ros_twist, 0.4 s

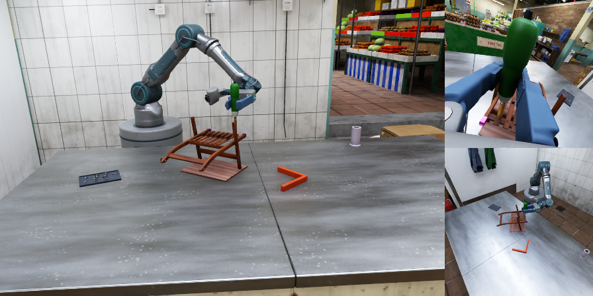R 585 405 251, 90 -42 -10, -43 -90 -1, 25. Base. Camera 1924 324 534, -95 3 -32, 5 100 -3

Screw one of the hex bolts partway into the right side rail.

twist: {linear: {x: -0.001, y: 0.000, z: -0.011}, angular: {x: 0.00, y: 0.00, z: 0.00}}
gripper: {position: 0.000}
cmd_vel: {linear: {x: 0.000, y: 0.000}, angular: {z: 0.000}}
